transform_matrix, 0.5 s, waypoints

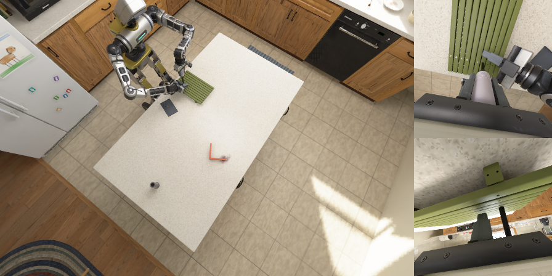R 480 -2 55, 19 80 -57, -97 24 0, 0. L 441 5 176, 0 0 -100, -6 -100 0, 34. Base. Camera 1066 -690 1364, -13 27 -95, 85 53 4
right matrix: -0.138 -0.972 0.193 0.480 -0.558 0.237 0.795 -0.002 -0.818 0.002 -0.575 0.055; gripper: 0.000
left matrix: 0.998 -0.063 0.002 0.441 -0.063 -0.998 -0.001 0.005 0.002 0.001 -1.000 0.176; gripper: 0.034
base: 0.000 0.000 0.000

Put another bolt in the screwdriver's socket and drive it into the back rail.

right matrix: -0.138 -0.972 0.192 0.480 -0.558 0.237 0.796 -0.002 -0.818 0.003 -0.575 0.054
left matrix: 0.998 -0.064 0.002 0.441 -0.064 -0.998 -0.002 0.005 0.002 0.002 -1.000 0.172; gripper: 0.024
